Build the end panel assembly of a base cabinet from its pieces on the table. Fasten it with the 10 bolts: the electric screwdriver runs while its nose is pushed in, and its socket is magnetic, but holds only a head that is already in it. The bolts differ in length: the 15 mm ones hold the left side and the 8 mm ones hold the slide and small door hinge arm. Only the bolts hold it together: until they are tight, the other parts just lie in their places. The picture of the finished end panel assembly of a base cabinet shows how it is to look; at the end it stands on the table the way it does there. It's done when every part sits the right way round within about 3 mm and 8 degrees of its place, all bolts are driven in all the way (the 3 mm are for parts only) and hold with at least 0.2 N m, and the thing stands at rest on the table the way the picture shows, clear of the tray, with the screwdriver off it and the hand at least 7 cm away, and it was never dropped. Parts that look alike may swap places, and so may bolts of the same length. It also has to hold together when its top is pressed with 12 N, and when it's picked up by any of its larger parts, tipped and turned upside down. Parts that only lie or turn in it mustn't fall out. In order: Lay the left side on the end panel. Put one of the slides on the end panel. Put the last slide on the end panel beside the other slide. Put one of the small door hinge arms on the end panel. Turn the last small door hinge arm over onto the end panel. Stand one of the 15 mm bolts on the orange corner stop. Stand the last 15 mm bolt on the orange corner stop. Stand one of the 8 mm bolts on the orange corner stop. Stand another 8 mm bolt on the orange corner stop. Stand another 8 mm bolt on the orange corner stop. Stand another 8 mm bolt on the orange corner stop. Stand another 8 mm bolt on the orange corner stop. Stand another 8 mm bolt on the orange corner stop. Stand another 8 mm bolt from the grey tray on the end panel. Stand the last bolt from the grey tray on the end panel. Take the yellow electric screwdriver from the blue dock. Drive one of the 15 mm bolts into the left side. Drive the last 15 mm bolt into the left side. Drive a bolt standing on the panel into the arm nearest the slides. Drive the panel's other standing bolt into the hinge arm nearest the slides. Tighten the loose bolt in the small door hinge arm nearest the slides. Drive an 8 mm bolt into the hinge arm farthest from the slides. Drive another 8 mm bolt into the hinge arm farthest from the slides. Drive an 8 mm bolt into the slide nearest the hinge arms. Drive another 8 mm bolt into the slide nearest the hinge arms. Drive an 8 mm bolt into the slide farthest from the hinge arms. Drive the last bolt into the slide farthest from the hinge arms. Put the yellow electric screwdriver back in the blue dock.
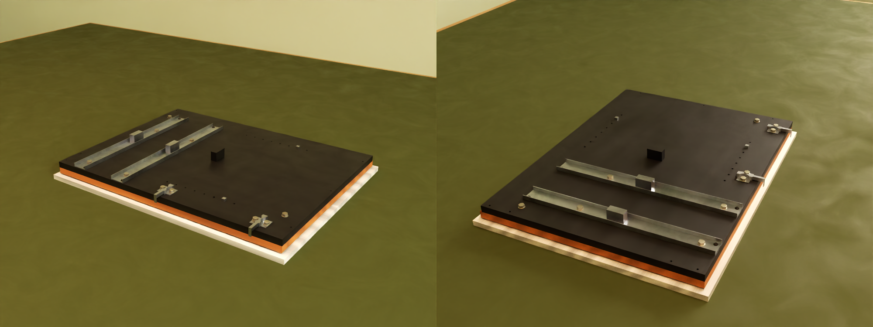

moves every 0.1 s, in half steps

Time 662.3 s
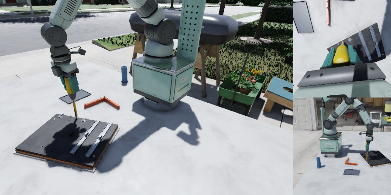C528 R422590426507599512585500447040e463469447

hold
R500500500
hold
R500498500
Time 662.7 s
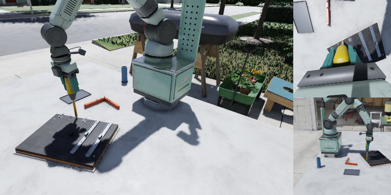C528 R422590426507599512585500447040e463470447

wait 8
R500496500
R500492500
R500486500
R500482498
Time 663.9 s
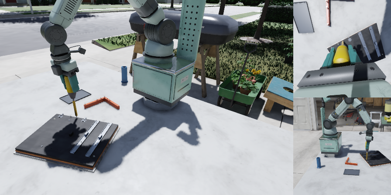C528 R422589426508599512585500447040e463469447

R504476496
R512470493
R525474487
R537482482
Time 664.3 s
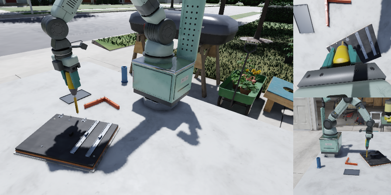C528 R426583424507599512585500447040e467466448

R541496480
R537508482
R525516489
R512518497
